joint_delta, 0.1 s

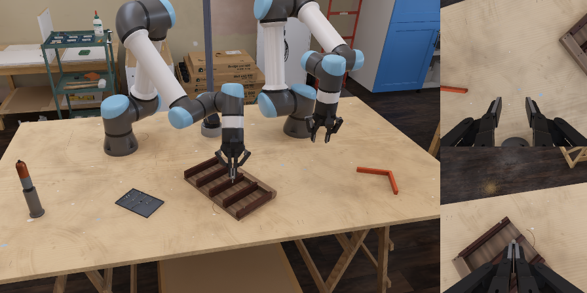R joints 37 18 113 153 111 -136, 510 -20 896, 49 -9 -87, -18 -98 0, 2. L joints -7 -15 126 112 89 -22, 430 330 951, 0 0 -100, -26 -97 0, 40. Camera 1469 -268 1615, -83 18 -53, 20 98 1

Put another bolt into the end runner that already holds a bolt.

R564569483636573472498 L499500500500499499500
